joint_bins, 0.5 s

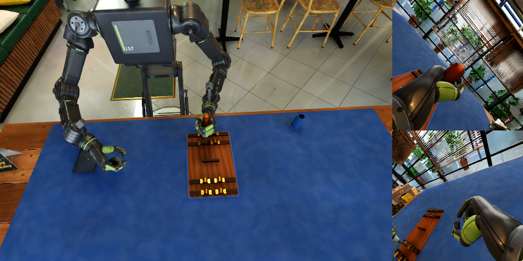R joints 30 32 -34 92 80 -39 33, 537 -50 125, -8 90 -43, 100 9 0, 1, tips 18 35 106, 18 60 108, 6 43 74, -10 41 66, -21 40 59. L joints -18 30 -3 121 -30 -5 143, 460 217 174, 64 -77 3, -76 -64 -11, 0, tips 35 -64 102, 20 -37 68, 5 -36 68, -9 -32 64, -21 -30 62. Torso joints 390. Base. Camera 860 225 824, -53 0 -85, 4 100 -2

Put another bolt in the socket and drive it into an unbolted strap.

128 128 128 128 128 128 128 3 128 128 128 128 128 128 128 128 128 128 128 128 128 128 128 128 130 128 131 129 125 128 0 128 128 128 128 128 128 128 128 128 128 128 128 128 128 128 128 128 128 128
